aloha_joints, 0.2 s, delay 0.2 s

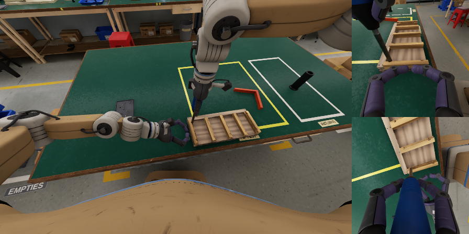R joints 114 4 -101 93 -79 20 9, 380 -79 145, 1 0 -100, -98 18 -1, 24, tips 0 -20 146, 0 21 146. L joints 57 32 -92 114 -16 -17 147, 317 -55 50, 16 -87 -47, -98 -18 0, 4, tips 0 10 130, 0 -10 131. Torso joints 420. Base. Head 0 57. Camera 98 1 516, 54 0 -84, 0 -100 0
[0.994, 0.551, -1.600, 1.995, -0.274, -0.299, 2.573, 0.03, 0.000, 0.010, 0.130, 0.000, -0.010, 0.131, 1.981, 0.073, -1.763, 1.616, -1.383, 0.341, 0.150, 0.19, 0.000, -0.020, 0.146, 0.000, 0.021, 0.146, 0.420, 0.000, 0.000, 0.000, 0.001, 0.996]

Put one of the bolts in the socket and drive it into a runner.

[0.995, 0.551, -1.600, 1.995, -0.275, -0.299, 2.574, 0.03, 0.000, 0.010, 0.130, 0.000, -0.010, 0.131, 1.972, 0.072, -1.768, 1.618, -1.378, 0.335, 0.151, 0.08, 0.000, 0.007, 0.132, 0.000, -0.018, 0.125, 0.420, 0.000, 0.000, 0.000, 0.000, 0.996]
